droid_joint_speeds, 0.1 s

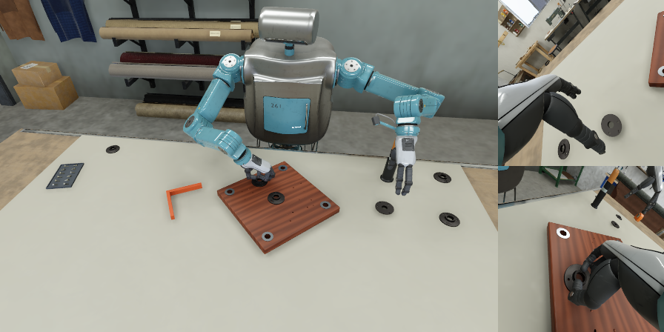R joints 70 22 -49 88 83 -91 -37, 511 -65 790, -15 -7 -99, -5 100 -6, 12, tips 17 29 107, 18 65 107, 6 45 63. L joints 71 69 -39 112 61 -82 39, 565 374 902, 0 0 -100, -100 -8 0, 96, tips 15 12 123, 21 -106 124, 4 -106 125. Torso joints 161. Base. Camera 1351 72 1550, -76 -16 -63, -18 98 -3

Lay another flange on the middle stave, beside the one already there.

[-0.01, 0.00, 0.00, -0.03, -0.01, 0.01, -0.03, 1.00, 0.000, 0.000, 0.000, 0.000, 0.000, 0.000, 0.000, 0.000, 0.000, 0.00, 0.00, 0.00, -0.01, 0.00, 0.00, -0.01, 0.00, 0.000, 0.000, 0.000, 0.000, 0.000, 0.000, 0.000, 0.000, 0.000, 0.000, 0.000, 0.000, 0.00]
